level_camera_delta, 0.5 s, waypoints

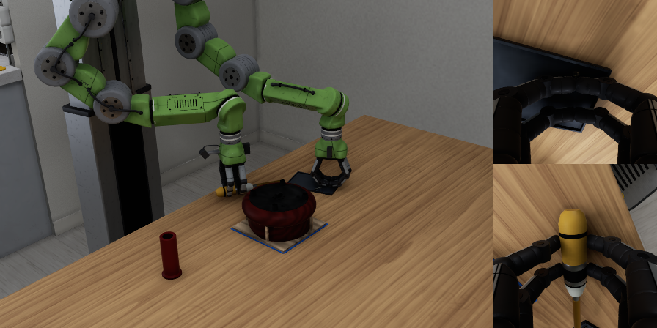R -73 852 1610, 0 100 -1, -27 1 96, 22, tips 18 -20 145, 18 18 145, -18 19 144, -18 -20 145. L 212 881 1664, -1 100 -7, 97 0 -23, 0, tips 18 7 129, 18 -6 129, -18 -6 129, -18 6 129. Base. Camera 883, -2 43 90, 100 4 0

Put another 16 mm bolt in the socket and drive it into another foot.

R500499500499500501485t500527486i500462478m500462478r500540476 L496484503502459503501t500494496i500510494m500511493r500489493 B500499500
